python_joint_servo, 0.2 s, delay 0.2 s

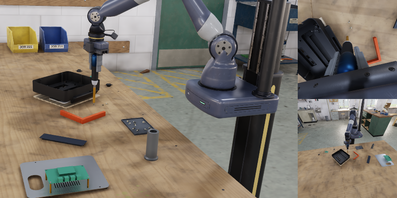R joints 29 47 73 0 60 -53, 519 -251 173, 0 0 -100, -41 91 0, 34. Torso joints 528. Base. Camera 1024 1420 664, -39 -86 -33, -92 39 8
arm.servo_j([0.500, 0.824, 1.274, -0.003, 1.042, -0.923])
arm.gripper.move(0.034)
torso.move(0.528)
base.move(0.000, 0.000, 0.000)

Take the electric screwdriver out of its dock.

arm.servo_j([0.502, 0.827, 1.275, -0.003, 1.038, -0.925])
arm.gripper.move(0.000)
